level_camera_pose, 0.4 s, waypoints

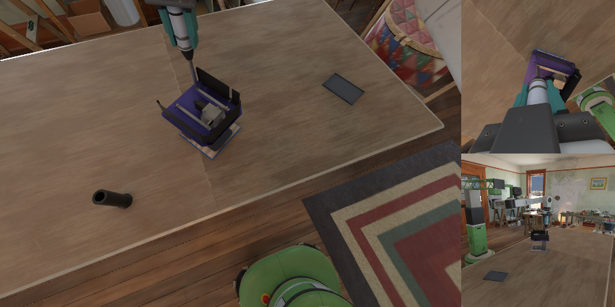R -105 256 382, 0 100 -1, 99 0 -17, 36. Base. Head -20 68. Camera 555, 0 93 37, 100 0 0
R474564345500600499599500483036 B500500500 E500500

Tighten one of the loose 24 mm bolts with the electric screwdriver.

R474565346500600499599500483000 E499500
